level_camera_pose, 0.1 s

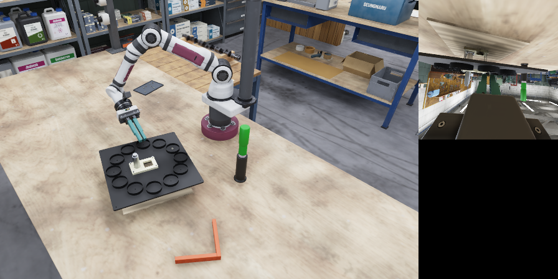R -253 695 910, 52 43 -74, 81 0 58, 6. Camera 810, 0 61 79, 100 -1 0
R437674477552543426581500558006

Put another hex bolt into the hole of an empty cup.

R437674477552542426581501558005
